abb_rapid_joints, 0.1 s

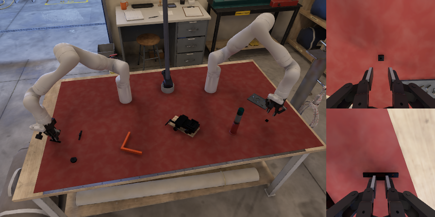R joints -42 51 29 87 -33 50 59, 358 -780 31, 4 2 -100, -41 -91 -4, 17. L joints -19 38 25 100 -20 47 114, 443 601 91, 0 0 -100, -87 -50 0, 31. Camera 1264 -256 1093, -69 12 -71, 17 98 0
T_ROB_R: MoveAbsJ [-41.6,51.4,28.9,87.1,-33.2,50.4,59.1], vmax, fine, tool0;
T_ROB_R: g_MoveTo 16.7;
T_ROB_L: MoveAbsJ [-19.4,37.7,24.6,100.0,-20.4,46.8,113.8], vmax, fine, tool0;
T_ROB_L: g_MoveTo 30.7;

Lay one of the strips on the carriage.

T_ROB_R: MoveAbsJ [-41.2,49.7,29.6,86.9,-32.2,52.2,58.3], vmax, fine, tool0;
T_ROB_R: g_MoveTo 0.0;
